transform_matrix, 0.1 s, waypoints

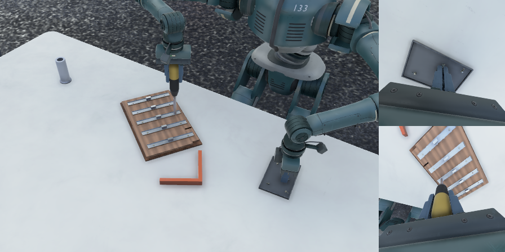R 413 -235 938, -1 -1 -100, 52 -85 0, 33. L 477 222 775, 1 0 -100, 94 34 1, 2. Base. Camera 1266 363 1692, -62 -39 -68, -54 84 1
right matrix: 0.853 0.521 -0.010 0.413 0.521 -0.854 -0.005 -0.235 -0.011 0.000 -1.000 0.938; gripper: 0.033
left matrix: -0.340 0.940 0.005 0.477 0.940 0.340 0.003 0.222 0.001 0.006 -1.000 0.775; gripper: 0.002
base: 0.000 0.000 0.000

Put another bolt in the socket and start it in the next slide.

right matrix: 0.840 0.543 -0.007 0.413 0.543 -0.840 0.006 -0.235 -0.002 -0.009 -1.000 0.942; gripper: 0.000
left matrix: -0.346 0.938 0.006 0.478 0.938 0.346 0.002 0.222 0.000 0.006 -1.000 0.774; gripper: 0.000
